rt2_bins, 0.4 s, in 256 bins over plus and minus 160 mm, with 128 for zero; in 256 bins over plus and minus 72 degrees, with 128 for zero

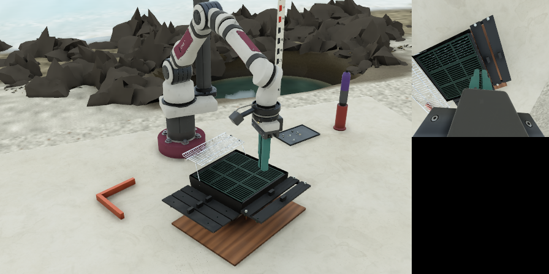R 463 108 172, -2 0 -100, 100 1 -2, 5. Camera 1349 -300 773, -85 24 -47, 29 96 -3

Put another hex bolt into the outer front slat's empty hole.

0 175 101 124 128 128 176 241
